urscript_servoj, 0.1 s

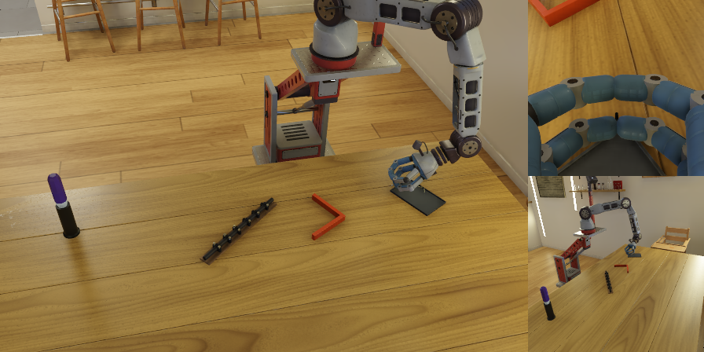R joints -30 73 93 130 -67 84, 666 61 47, -6 -85 -53, -99 13 -10, 0, tips 18 -6 130, 18 4 130, -18 7 131, -18 -6 131. Torso joints 531. Base. Camera 1802 -615 1125, -75 17 -64, 22 98 1
servoj([-0.5239, 1.2762, 1.6234, 2.2700, -1.1607, 1.4631])
rq_move(255)
set_thumb([0.018, -0.006, 0.130])
set_index([0.018, 0.004, 0.130])
set_middle([-0.018, 0.007, 0.131])
set_ring([-0.018, -0.006, 0.131])
set_torso([0.531])
set_base([0.000, 0.000, 0.0000])

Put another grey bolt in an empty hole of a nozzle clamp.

servoj([-0.4933, 1.2398, 1.7223, 2.1527, -1.0766, 1.5480])
set_thumb([0.018, 0.004, 0.122])
set_index([0.018, -0.012, 0.118])
set_middle([-0.018, -0.011, 0.119])
set_ring([-0.018, 0.011, 0.119])
